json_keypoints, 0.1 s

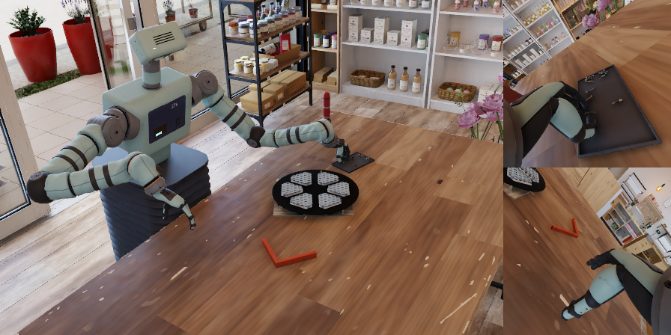R 454 -320 149, 1 0 -100, 98 17 1, 81, tips 13 -11 103, 18 87 105, 3 89 105. L 587 486 0, 26 -2 -97, 3 -100 3, 6, tips 14 -26 90, 15 -53 91, 5 -37 62. Base. Camera 1421 -1174 1007, -55 69 -48, 80 59 -7
{"right": {"points": [452.7, -320.1, 268.6, 404.0, -328.4, 148.3, 503.1, -310.9, 149.0], "thumb": [13.0, -10.5, 103.0], "index": [17.6, 87.4, 104.8], "middle": [3.1, 89.1, 105.3]}, "left": {"points": [555.7, 488.6, 116.2, 587.0, 472.8, 0.7, 586.3, 498.9, -0.2], "thumb": [14.4, -26.1, 90.1], "index": [15.1, -53.2, 91.2], "middle": [5.3, -36.6, 61.9]}, "base": [0.0, 0.0, 0.000]}

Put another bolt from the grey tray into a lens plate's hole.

{"right": {"points": [453.2, -319.7, 268.5, 404.5, -328.2, 148.2, 503.5, -310.7, 148.9], "thumb": [13.2, -10.6, 103.0], "index": [17.6, 88.8, 104.0], "middle": [3.1, 89.3, 105.2]}, "left": {"points": [555.5, 488.6, 114.0, 586.7, 474.8, -1.6, 586.1, 496.3, -2.3], "thumb": [14.4, -30.1, 89.1], "index": [15.1, -49.2, 90.2], "middle": [5.3, -36.6, 59.9]}, "base": [0.0, 0.1, 0.000]}
